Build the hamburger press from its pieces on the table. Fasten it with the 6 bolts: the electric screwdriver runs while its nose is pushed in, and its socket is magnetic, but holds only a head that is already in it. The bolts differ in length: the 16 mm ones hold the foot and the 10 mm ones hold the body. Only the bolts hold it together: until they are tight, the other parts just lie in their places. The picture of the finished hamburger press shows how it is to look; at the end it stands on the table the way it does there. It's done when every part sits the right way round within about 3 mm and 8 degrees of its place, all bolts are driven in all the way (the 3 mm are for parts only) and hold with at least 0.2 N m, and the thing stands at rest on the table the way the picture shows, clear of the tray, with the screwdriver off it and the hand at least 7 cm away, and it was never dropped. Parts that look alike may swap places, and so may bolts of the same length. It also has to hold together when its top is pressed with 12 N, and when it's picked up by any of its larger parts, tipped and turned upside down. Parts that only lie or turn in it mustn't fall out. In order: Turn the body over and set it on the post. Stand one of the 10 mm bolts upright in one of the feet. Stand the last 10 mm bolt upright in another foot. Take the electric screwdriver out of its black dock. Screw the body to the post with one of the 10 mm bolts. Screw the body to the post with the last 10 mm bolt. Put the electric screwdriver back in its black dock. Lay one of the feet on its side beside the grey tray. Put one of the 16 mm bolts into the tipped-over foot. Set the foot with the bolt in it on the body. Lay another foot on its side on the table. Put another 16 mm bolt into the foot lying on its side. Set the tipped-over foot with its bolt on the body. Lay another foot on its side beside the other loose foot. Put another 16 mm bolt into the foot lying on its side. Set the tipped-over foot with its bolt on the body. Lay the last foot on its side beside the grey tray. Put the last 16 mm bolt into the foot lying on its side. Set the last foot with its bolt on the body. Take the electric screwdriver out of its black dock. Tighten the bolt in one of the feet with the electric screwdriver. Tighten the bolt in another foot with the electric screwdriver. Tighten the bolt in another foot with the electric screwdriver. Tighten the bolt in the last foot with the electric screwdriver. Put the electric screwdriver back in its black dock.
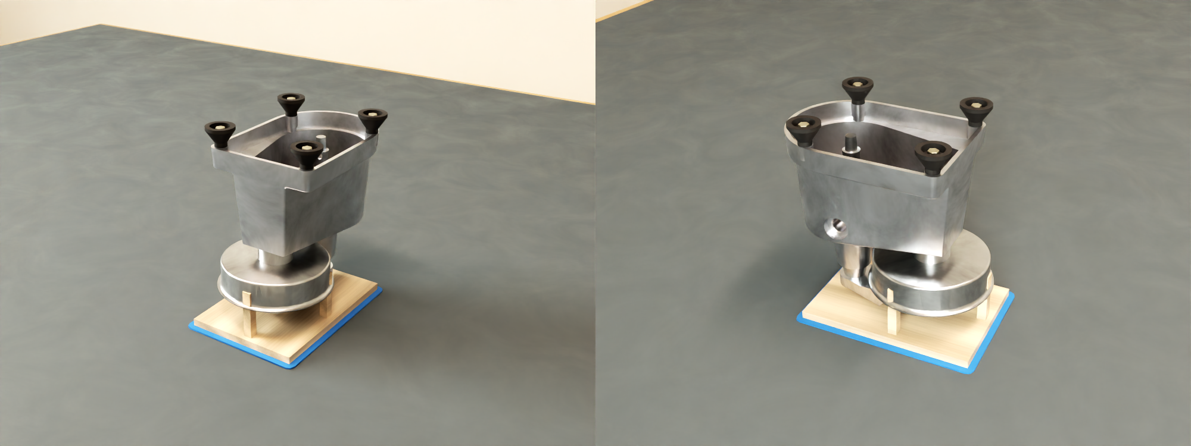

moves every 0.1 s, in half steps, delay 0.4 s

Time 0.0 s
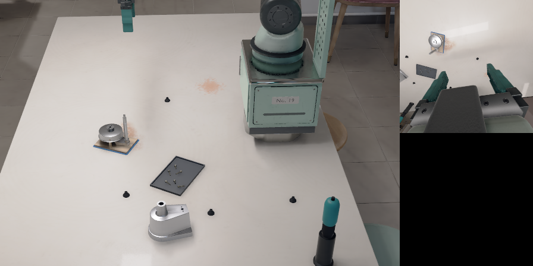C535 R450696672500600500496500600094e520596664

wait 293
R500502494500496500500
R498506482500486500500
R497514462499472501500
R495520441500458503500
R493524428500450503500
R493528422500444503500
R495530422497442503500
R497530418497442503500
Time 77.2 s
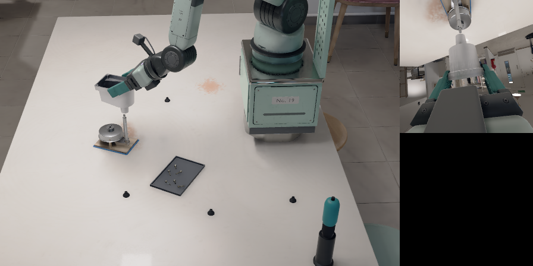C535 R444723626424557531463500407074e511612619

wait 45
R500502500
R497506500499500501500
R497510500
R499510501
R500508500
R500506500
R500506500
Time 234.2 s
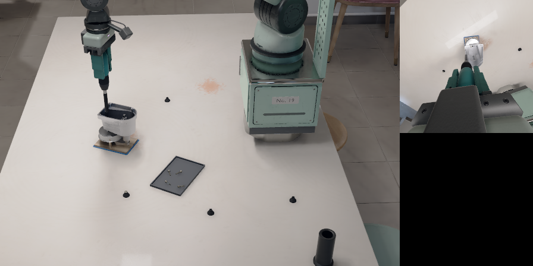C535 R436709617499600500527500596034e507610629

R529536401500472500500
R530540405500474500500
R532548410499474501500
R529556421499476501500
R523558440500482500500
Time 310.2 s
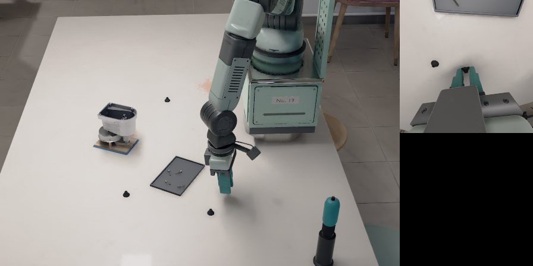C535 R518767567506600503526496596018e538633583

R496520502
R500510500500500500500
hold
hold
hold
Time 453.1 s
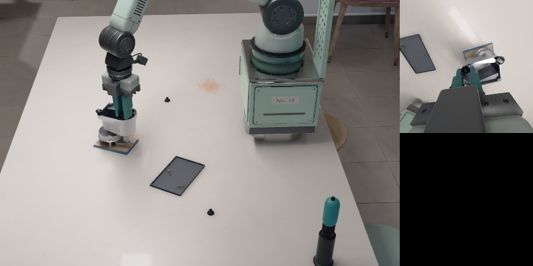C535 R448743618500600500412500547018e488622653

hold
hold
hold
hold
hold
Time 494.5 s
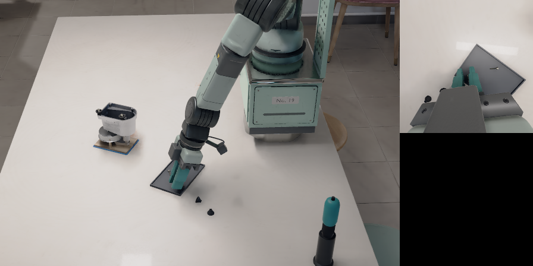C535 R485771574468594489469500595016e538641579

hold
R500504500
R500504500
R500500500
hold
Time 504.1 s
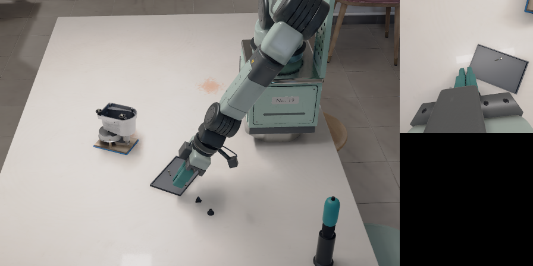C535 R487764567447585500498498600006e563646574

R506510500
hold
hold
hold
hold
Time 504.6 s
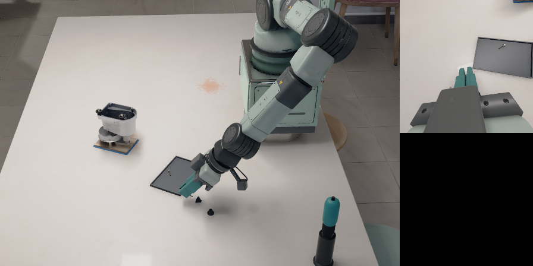C535 R491767562437577509514500599006e577658571

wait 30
R501502499500502500500
R503502500
R506502500500502500500
R508502500499504501500
R510504498
R508504497
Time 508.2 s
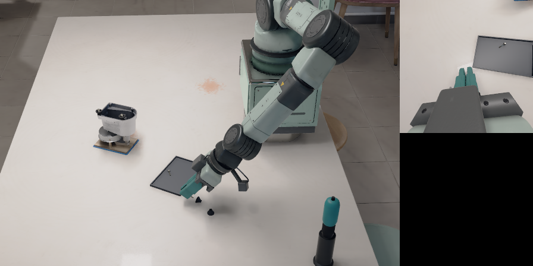C535 R492768562437577509514500599006e578659571

R507504498499502499500
R506502500
R504502501
R506502500
R506502500
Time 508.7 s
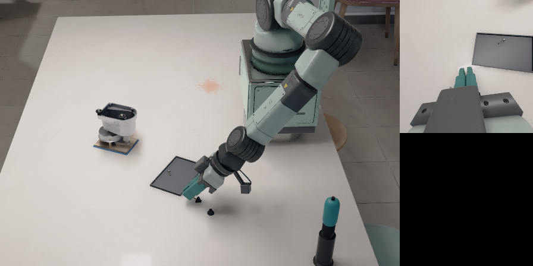C535 R493769562437577510516501599006e580660572

R506502500
R507504498
R507506498
R507504498
hold
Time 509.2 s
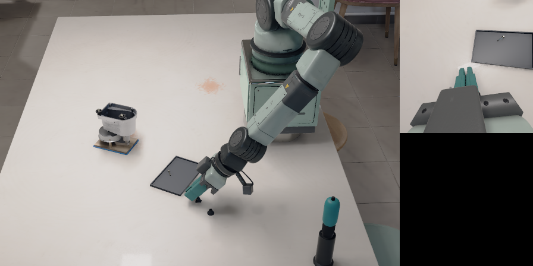C535 R495769562437577510517502599006e580660572

hold
hold
hold
hold
hold
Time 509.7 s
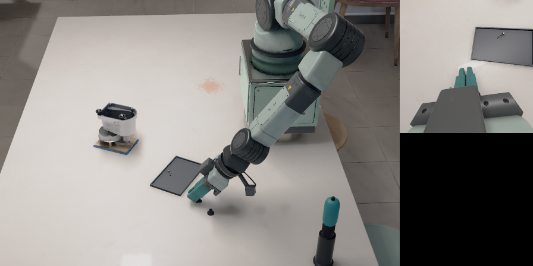C535 R496770561437577510517502599006e581661572

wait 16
R500500500500500500526
hold
hold
hold
hold
R500500500500500492500
R503502500498500482500
R503502500494500465500
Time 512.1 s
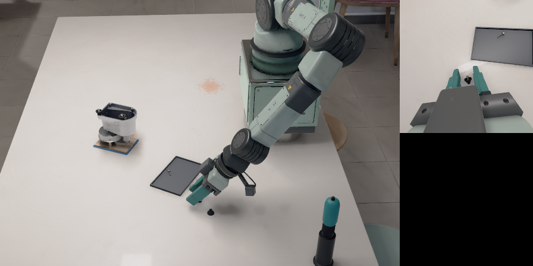C535 R496770561437577510517502599032e581661572

R506502500492498452500
R504498498491498445500
R507498498492498444500
R506496497492498441500e294454582
R506496497492498441500
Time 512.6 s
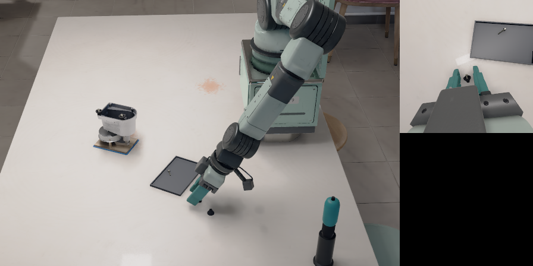C535 R497770561452587508517501599032e569652572

R507496498490500440500
R507498498490500440500
R507498498492498441500
R507496498492498441500
R508496497490498440500
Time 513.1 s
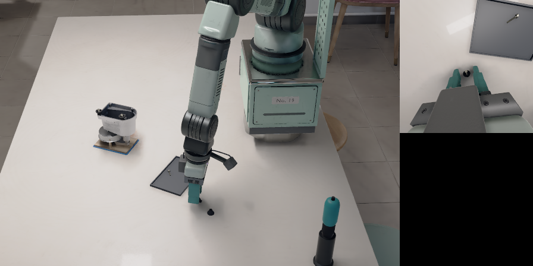C535 R499770561499600501516499599032e520637588

R510498498490500440500
R508498500490500440500
R507496498492498441500
R506496500491498442500
R506498500492500447500
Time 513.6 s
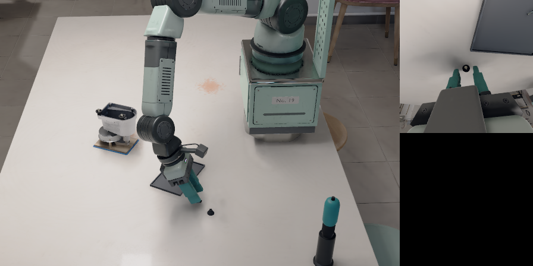C535 R501769560548587494514499599032e488650609

R504500501494500456500
R506500500497498470500
R503500500498500485500
hold
R500500500
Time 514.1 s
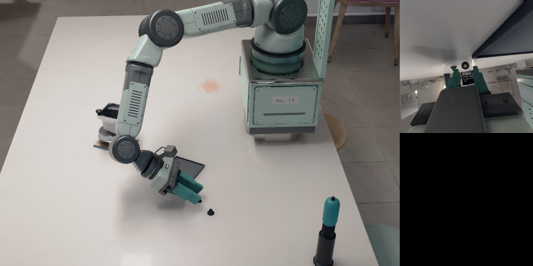C535 R502768560584554489513500599032e477677619

hold
hold
hold
hold
hold
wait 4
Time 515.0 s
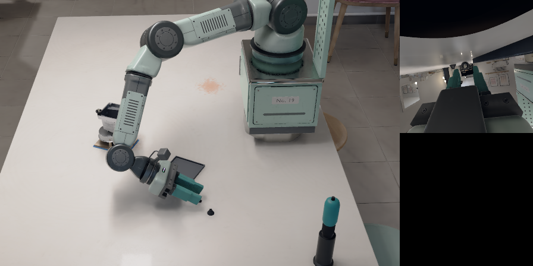C535 R502768560589545489513500599032e477685619

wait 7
R500502500
R500506500500498500500
R500508500
R500508500
R500508500
hold
R500502500
hold
hold
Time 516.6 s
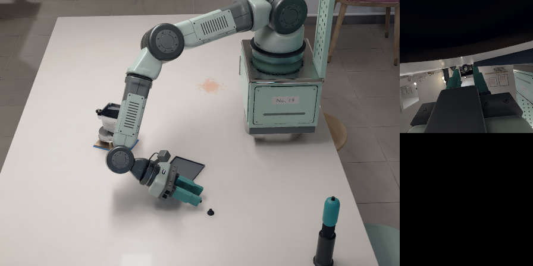C535 R502770560589545489512500599032e477686619

hold
hold
R500500500500500500495
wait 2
R500500500500500500495
hold
R500500500500500500495
hold
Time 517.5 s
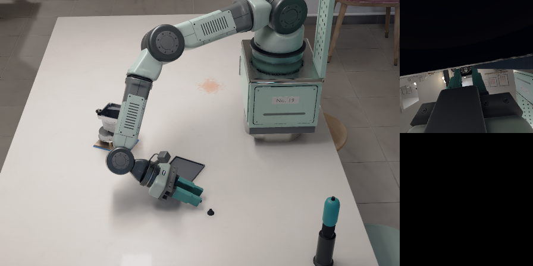C535 R502770560589545489512500599027e478687618

R500500500500500500495
hold
R500500500500500500495
hold
hold
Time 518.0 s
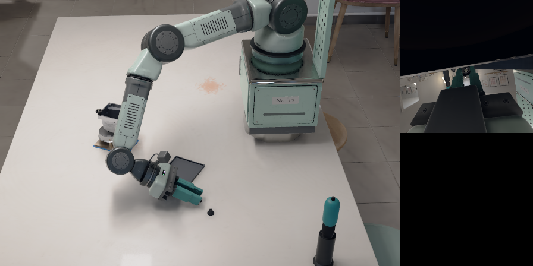C535 R502770560589545489512500599018e478687618

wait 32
R500492500
R499474501
R493450505501502501500
R486426512504504504500
R478408518506506508500
R470402524506510511500
R463402528508510512500
R460402531509512514500
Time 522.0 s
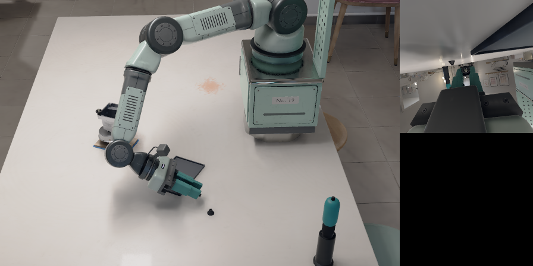C535 R501763561588546489513500599018e477682620

R459404533511512515500e514402543
R458410537511514515500
R452418543512514517500
R445434550514516521500
R439454558517518523500
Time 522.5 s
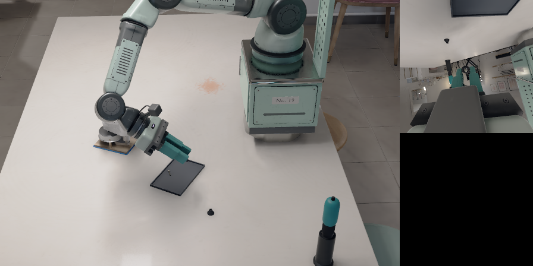C535 R493738568581556484522495597018e476655629

R428478569518524528500
R427496577520524529500
R421504582520526532500
R421504582520526532500
R420506590521526533500
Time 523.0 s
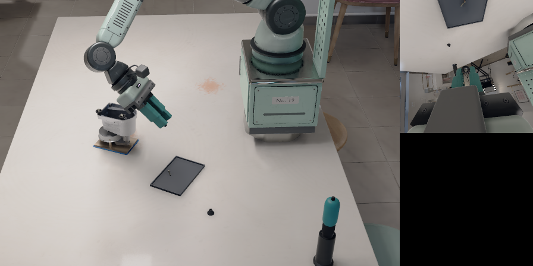C535 R479721580567572481538489592018e483632640

R423506592521526533500
R427510593521526533500
R432518592520524532500
R437530592520524532500
R440540592520524529500
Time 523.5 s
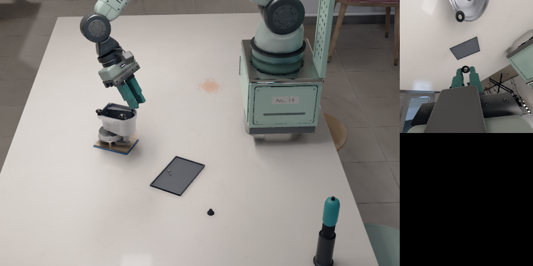C535 R459722602540590483561488578018e490621647

R444542587518524528500e497502506
R453542574515520525500
R469542551511512518500
R483542530507506510500
R493534513
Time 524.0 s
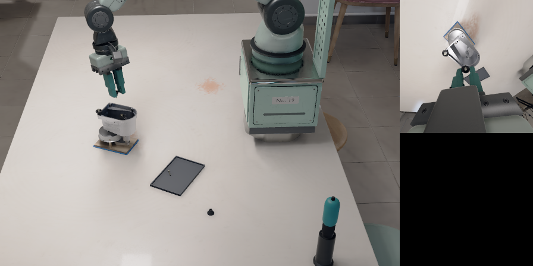C535 R442729626511599494579495561018e493616650

R499522501501502501500
hold
R501504499
R500500500
hold
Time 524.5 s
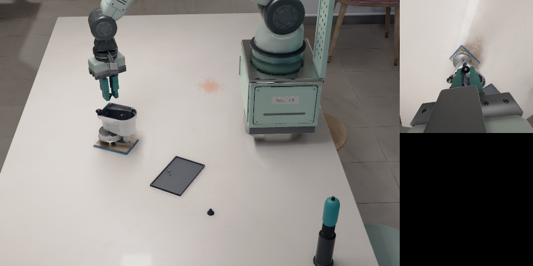C535 R436739636500600500584500553018e490620650

hold
R500500500
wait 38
R500504500
R500506500
R500508500
R500506500
R500506500
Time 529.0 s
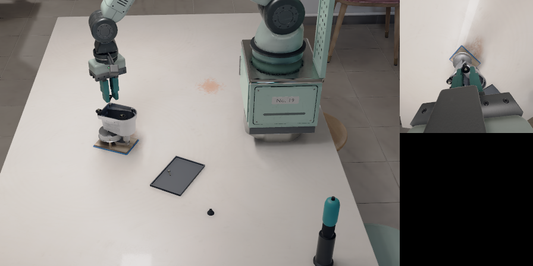C535 R436739636500600500585500553018e490620649

R500506500
R500506500
R500506500
R500506500
R500506500
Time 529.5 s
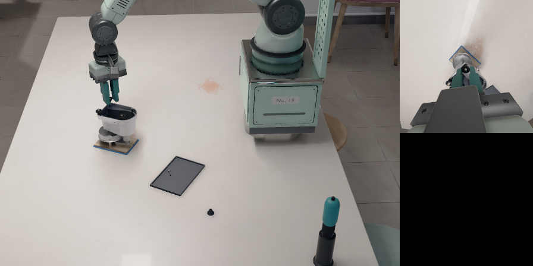C535 R436741636500600500585500553018e489621649

R500506500
hold
R500500500
hold
hold
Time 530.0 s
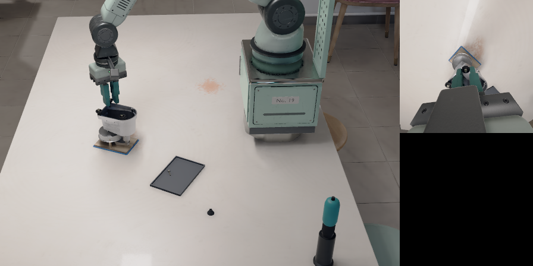C535 R436743636500600500585500553018e488622649

hold
hold
hold
hold
hold
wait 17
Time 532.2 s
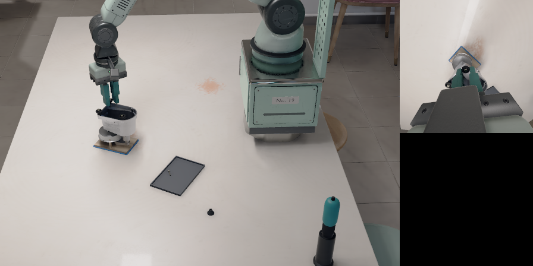C535 R436743636500600500585500553018e488622649

hold
hold
hold
hold
hold
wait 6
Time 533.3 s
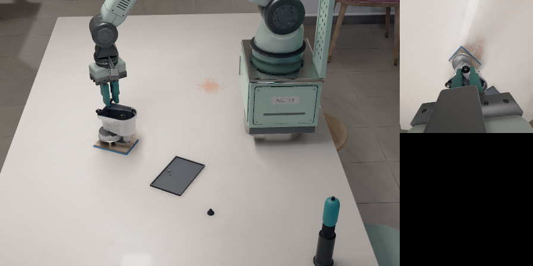C535 R436743636500600500585500553018e488622649

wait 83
R500500500500500500514
hold
hold
hold
hold
hold
R501492499
R503476497
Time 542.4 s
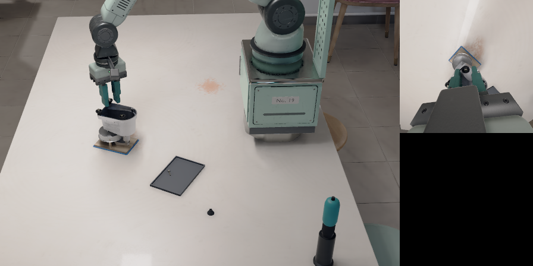C535 R436743636500600500585500553032e488622649

R509464484496498496505
R520460461491494492500
R534474436487490485500
R549492415482486478497
R560508403479484473500
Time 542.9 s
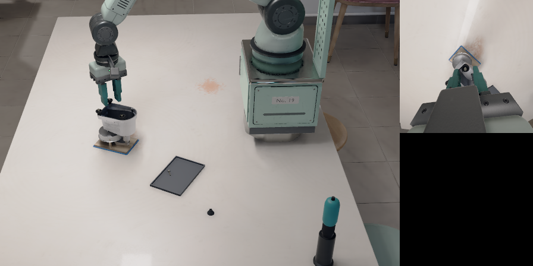C535 R437741635500600500585500553032e489621649

R563514403478484474500
R565518403478484474500
R566520405478484474500
R568524408478484474500
R570526409478484474500
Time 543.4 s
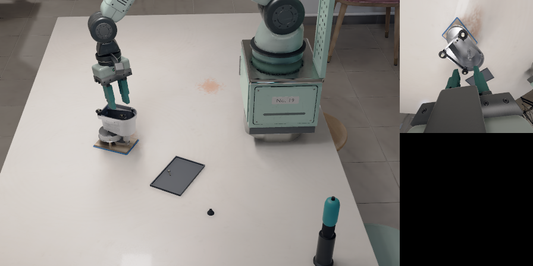C535 R446736619515598489579495561034e490620649

R570526415479486475500e468556490
R576526415478486474500
R576526418478484474500
R576526418479484475500
R577528419479484475500
